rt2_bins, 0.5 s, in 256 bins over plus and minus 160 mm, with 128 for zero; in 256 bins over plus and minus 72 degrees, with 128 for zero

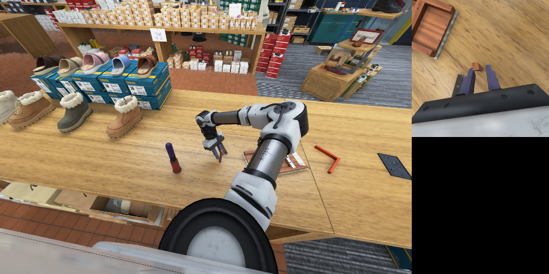R 658 2 63, -30 -42 -85, -82 57 1, 25. Base. Head 9 50. Camera 246 12 698, 64 10 -77, 16 -99 0

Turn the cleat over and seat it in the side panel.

0 129 130 128 111 139 127 197 128 128 128 128 128
